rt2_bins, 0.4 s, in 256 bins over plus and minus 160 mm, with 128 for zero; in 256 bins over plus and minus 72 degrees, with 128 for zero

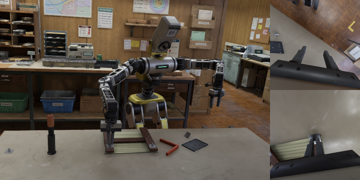R 444 -570 844, 0 0 -100, -35 -94 0, 8. L 422 260 943, 0 -1 -100, 0 100 -1, 60. Base. Camera 1575 -1142 1515, -81 51 -28, 51 85 6

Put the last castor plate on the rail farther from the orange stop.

0 115 134 121 128 128 128 255 128 128 128 128 128 128 116 128 128 128
